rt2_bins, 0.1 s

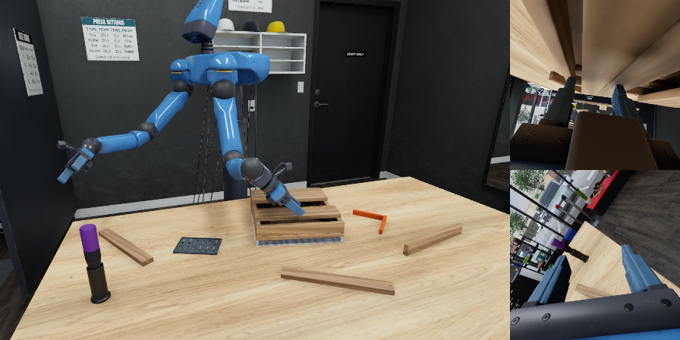R 763 226 983, 52 82 -22, 57 -53 -63, 70. L 153 798 870, -61 41 -68, -55 -83 0, 52. Base. Camera 873 1474 1317, -59 -75 -30, -79 62 -1

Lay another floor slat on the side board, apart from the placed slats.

0 128 128 128 128 128 128 65 128 128 128 128 128 128 126 128 128 128
